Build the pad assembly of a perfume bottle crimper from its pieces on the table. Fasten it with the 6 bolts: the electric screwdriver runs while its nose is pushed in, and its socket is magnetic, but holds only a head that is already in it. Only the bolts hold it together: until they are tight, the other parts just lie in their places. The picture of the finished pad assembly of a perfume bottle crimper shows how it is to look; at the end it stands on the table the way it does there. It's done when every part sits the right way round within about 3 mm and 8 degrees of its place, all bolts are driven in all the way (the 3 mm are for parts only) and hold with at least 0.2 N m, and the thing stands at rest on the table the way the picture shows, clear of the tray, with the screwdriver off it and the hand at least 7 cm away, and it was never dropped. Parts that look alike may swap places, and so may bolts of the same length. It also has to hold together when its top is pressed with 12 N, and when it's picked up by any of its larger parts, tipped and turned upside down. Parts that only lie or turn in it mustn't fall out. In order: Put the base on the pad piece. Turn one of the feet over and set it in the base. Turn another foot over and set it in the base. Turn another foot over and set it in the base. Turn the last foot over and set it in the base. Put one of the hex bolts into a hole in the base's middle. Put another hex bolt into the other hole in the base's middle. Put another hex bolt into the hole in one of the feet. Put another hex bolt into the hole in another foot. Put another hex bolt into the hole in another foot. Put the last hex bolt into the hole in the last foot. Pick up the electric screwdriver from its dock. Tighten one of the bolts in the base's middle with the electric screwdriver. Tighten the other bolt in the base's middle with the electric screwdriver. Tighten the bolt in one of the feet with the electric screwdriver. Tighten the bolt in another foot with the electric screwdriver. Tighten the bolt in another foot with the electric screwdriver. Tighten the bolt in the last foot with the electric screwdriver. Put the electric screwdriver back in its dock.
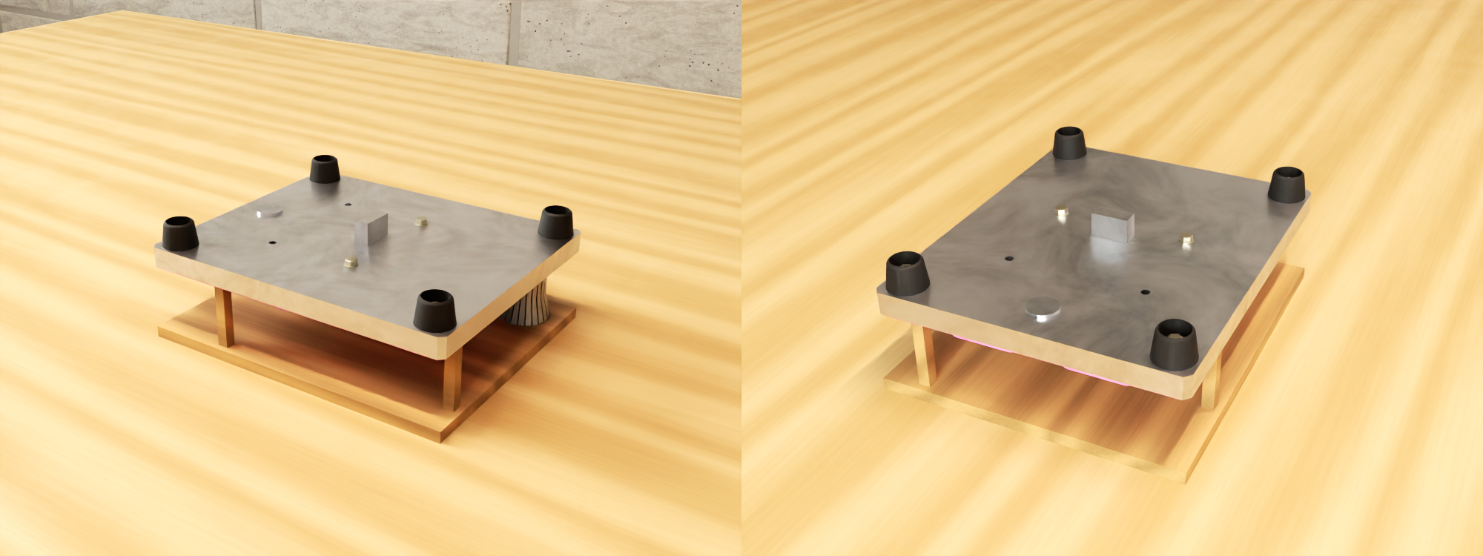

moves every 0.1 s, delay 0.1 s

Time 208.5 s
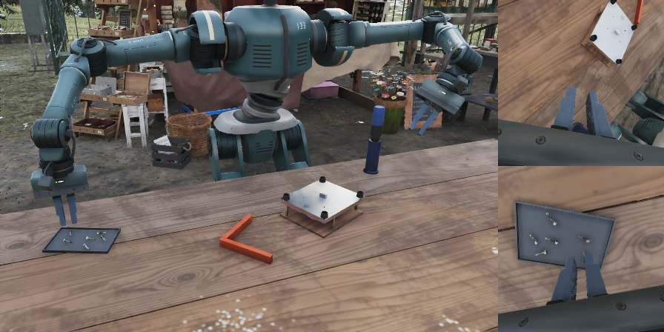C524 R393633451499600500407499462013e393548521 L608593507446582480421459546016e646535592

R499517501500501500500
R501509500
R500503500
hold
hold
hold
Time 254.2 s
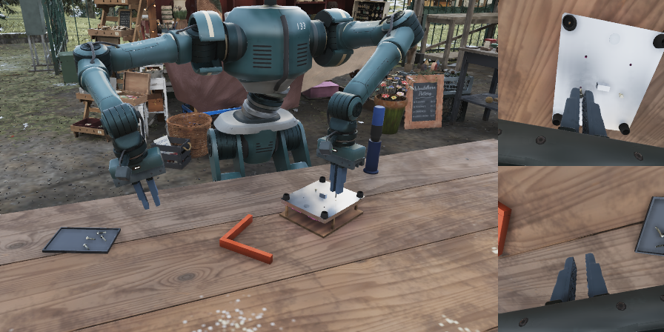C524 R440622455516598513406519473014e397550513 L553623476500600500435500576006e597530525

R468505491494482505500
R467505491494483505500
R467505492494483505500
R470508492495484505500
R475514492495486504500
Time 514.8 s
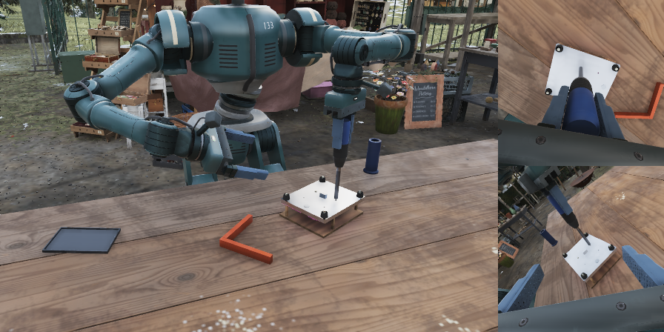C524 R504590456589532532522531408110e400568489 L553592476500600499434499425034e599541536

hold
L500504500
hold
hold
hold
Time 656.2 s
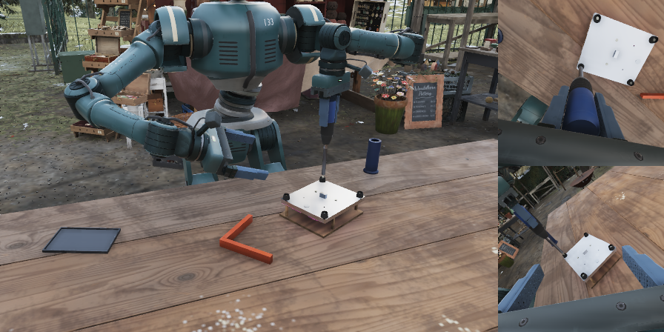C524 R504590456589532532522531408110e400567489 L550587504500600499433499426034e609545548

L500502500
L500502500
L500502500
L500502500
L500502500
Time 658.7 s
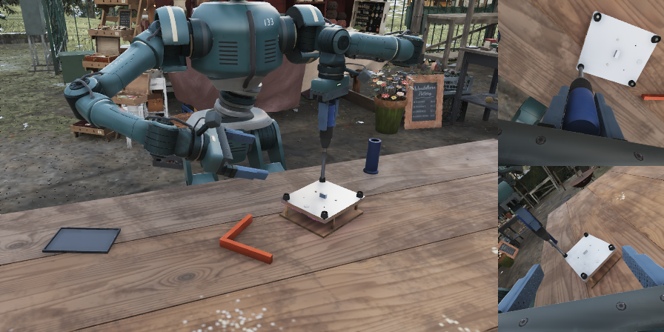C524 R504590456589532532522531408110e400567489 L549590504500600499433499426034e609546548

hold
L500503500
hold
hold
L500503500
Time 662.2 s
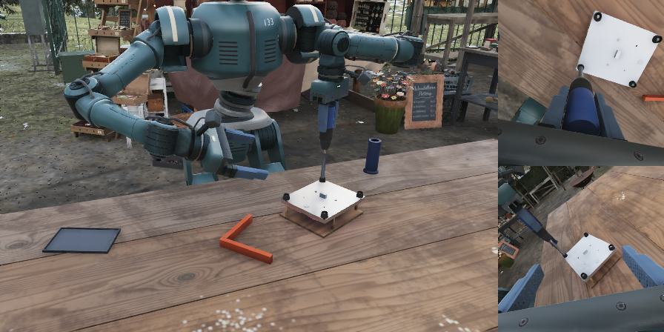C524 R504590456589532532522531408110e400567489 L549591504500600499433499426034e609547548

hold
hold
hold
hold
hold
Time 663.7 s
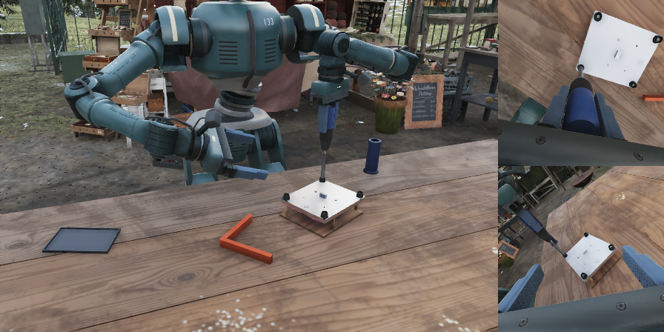C524 R504590456589532532522531408110e400567489 L549591504500600499433499425034e607557548

hold
hold
hold
hold
hold
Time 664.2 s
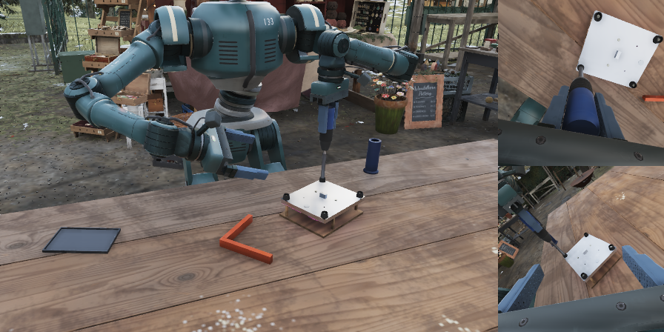C524 R504590456589532532522531408110e400567489 L549592504500600499433499425034e607557548

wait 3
Le499506501
hold
hold
L501504500500499500500e502498501
L501503501500498500500
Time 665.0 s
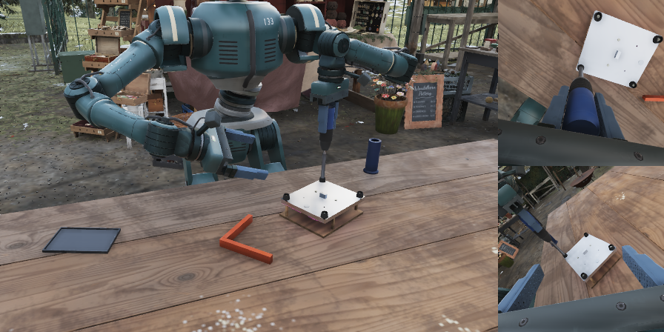C524 R504590456589532532522531408110e400567489 L549592504500600499434499425034e607557548

L501501501500497500500e503493501
L500498501500497500500
L500497500e502490500
L500496500
L500493500e501488500
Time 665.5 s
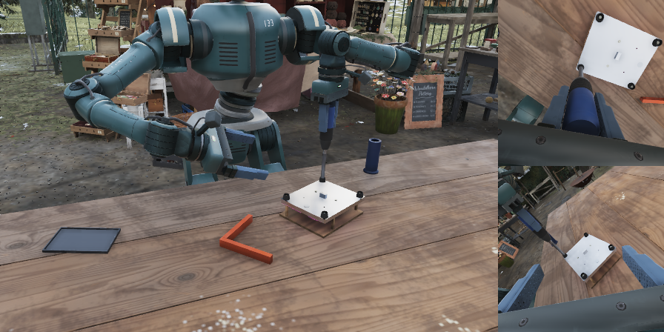C524 R504590455589532532522531408110e400567489 L550591504499600499436498423034e608554548

L500491500
Le501491499
hold
hold
hold
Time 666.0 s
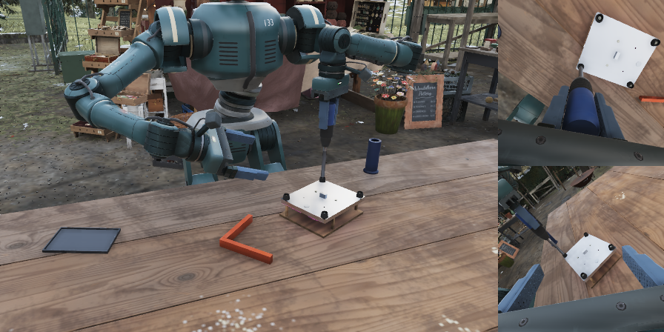C524 R504590455589532532522531408110e400567489 L550589504499600499437499423034e608550548

L500499501
hold
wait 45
L501497500
L502491502501502500500e502489502
Re500499500 L507485506501504500500e506481507
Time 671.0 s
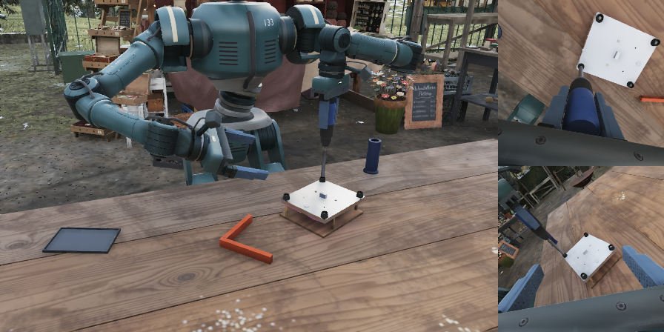C524 R504590456589532532522531408110e400567489 L550589504499600499436499423034e608550548

L516484516
L525487525
L531486530500499500500
L533487532
L533487533500499500500
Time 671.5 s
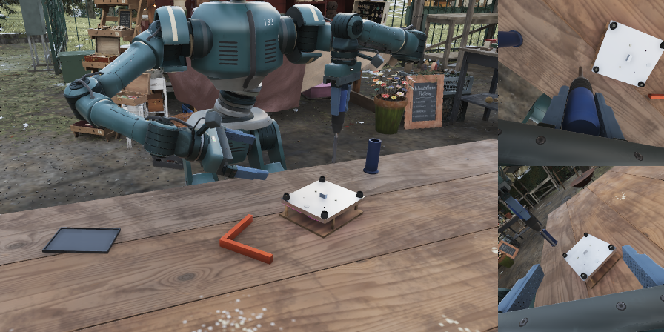C524 R504590456589532532522531408110e400567489 L562581516499600499434499425034e618543566

L533488533
L535489534
L536490534501499499500
L535491534
L533493532500499500500
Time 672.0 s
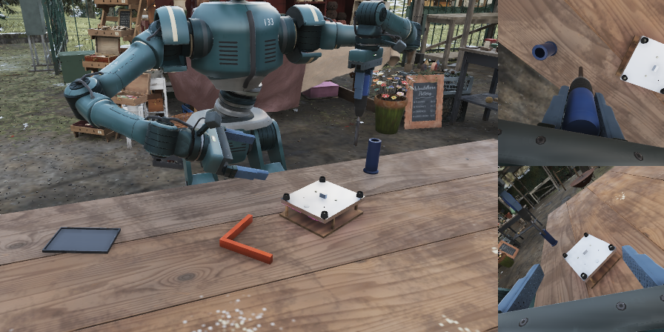C524 R504590456589532532522531408110e400567489 L579575532499600499435499424034e622541590

L531496529500499500500
L528498525
L522500520
L516503515500499500500
L509506508
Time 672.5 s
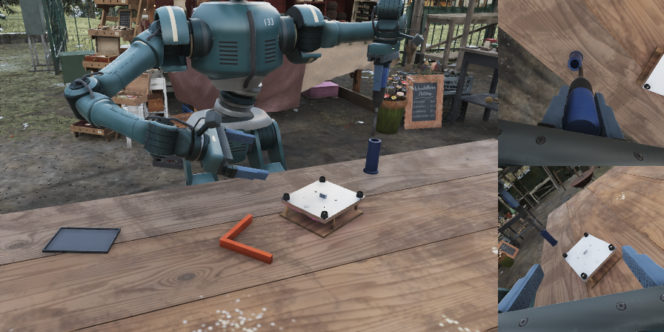C524 R504590456589532532522531408110e400567489 L595574547500600499436499423034e618538616

L504507503
L501504500
hold
hold
hold
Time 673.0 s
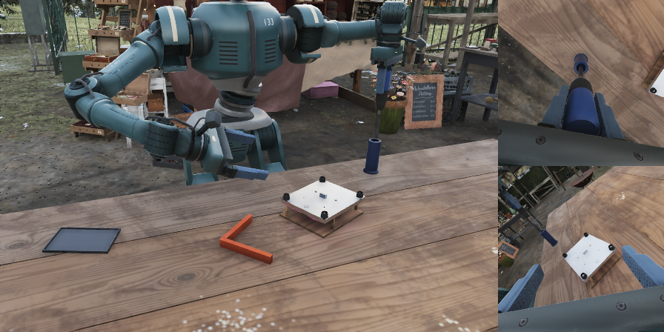C524 R504590456589532532522531408110e400567489 L597577549500600499437499423034e617538620

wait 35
L499501500
L499506500
L499512500
L500520501
L500526501
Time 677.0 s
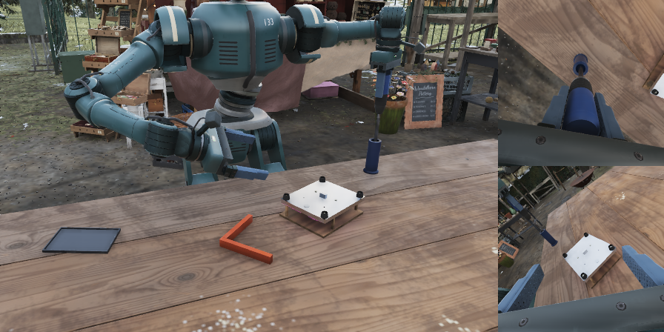C524 R504590456589532532522531408110e400567489 L597581549500600499437499423034e616538620

L500530500
L500530500
L500527500
L500522500
L499515500
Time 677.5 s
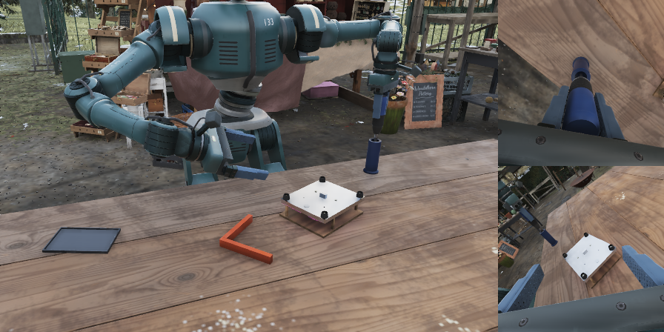C524 R504590456589532532522531408110e400567489 L597597549500600499437499423034e616537622

L499511500
L499509500
L500508500
L500507500
L500505500
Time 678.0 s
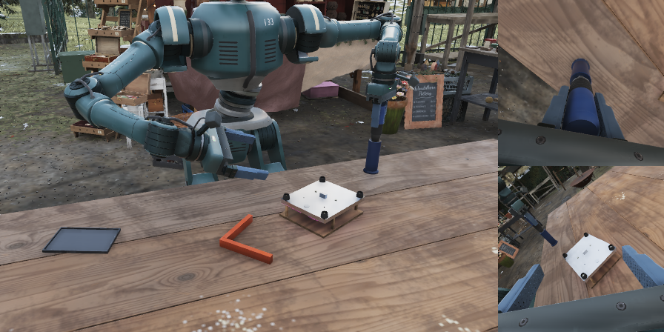C524 R504590456589532532522531408110e400567489 L597603549500600499437499423034e616538621

L500502500
hold
hold
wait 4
L500502500500500500524
hold
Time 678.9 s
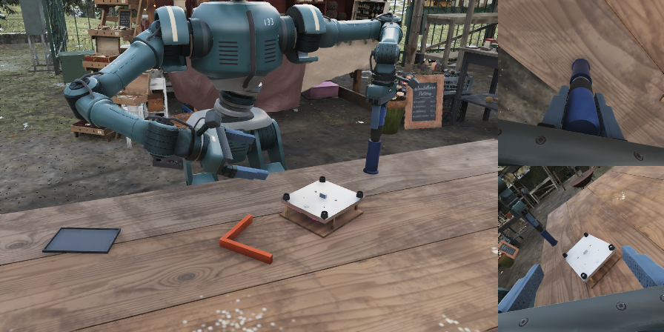C524 R504590456589532532522531408110e400567489 L597604549500600499437499423035e616538621

hold
hold
hold
hold
L500497500
L500488500
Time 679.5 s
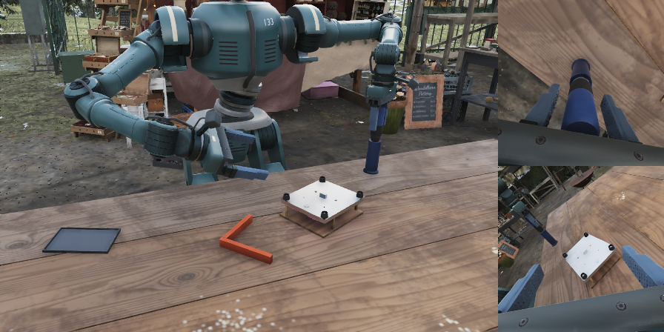C524 R504590456589532532522531408110e400567489 L597604549500600499437499423058e616538621

L500477500
L500465500
L500457500
L500459500
L501466500
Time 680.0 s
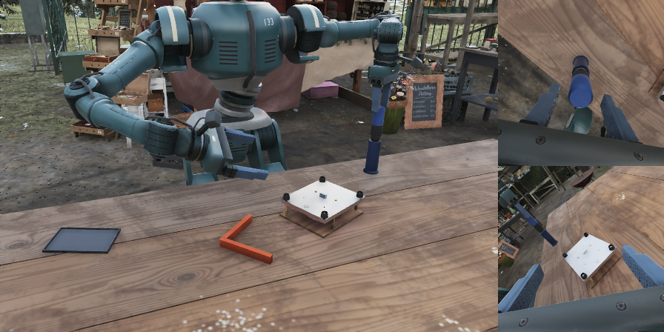C524 R504590456589532532522531408110e400567489 L597586549500600499437499423058e616537622

L501475500
L500485500
L500493500
hold
hold
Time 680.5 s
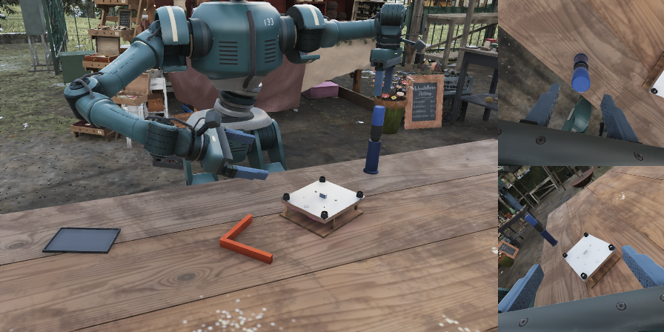C524 R504590456589532532522531408110e400567489 L597578549500600499437499422058e616537620

hold
hold
hold
hold
hold
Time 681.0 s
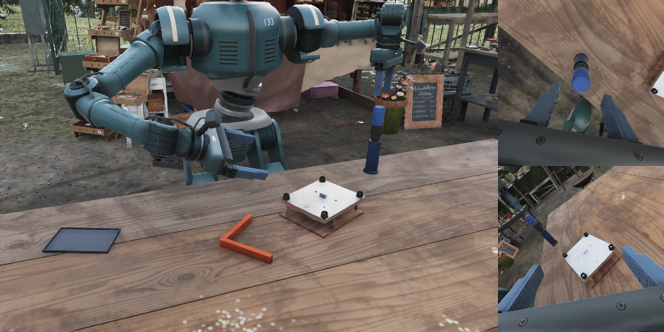C524 R504590456589532532522531408110e400567489 L597578549500600499437499423058e616537620

hold
hold
hold
hold
hold
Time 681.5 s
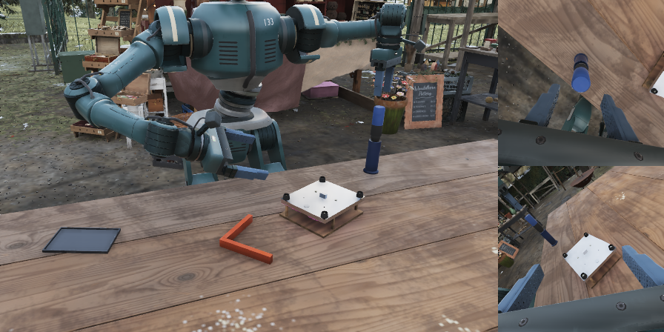C524 R504590456589532532522531408110e400567489 L597578549500600499437499423058e616537620

done
